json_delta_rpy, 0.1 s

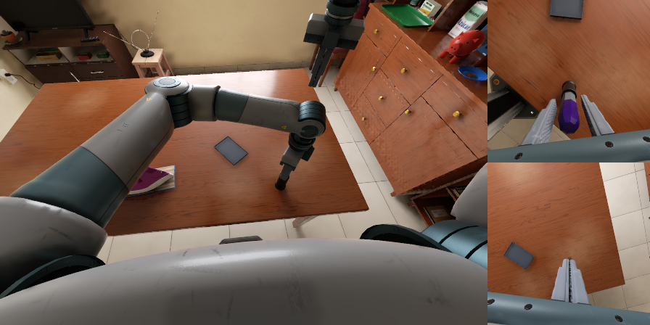R 608 -282 358, 1 -1 -100, -41 -91 0, 2. L 405 -196 143, -1 0 -100, 80 -60 0, 52. Base. Camera 123 -9 715, 50 -5 -86, -9 -100 0

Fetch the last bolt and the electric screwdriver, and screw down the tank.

{"right": {"grip": 0.00}, "left": {"position": {"x": 0.2, "y": 0.2, "z": -3.0}}}
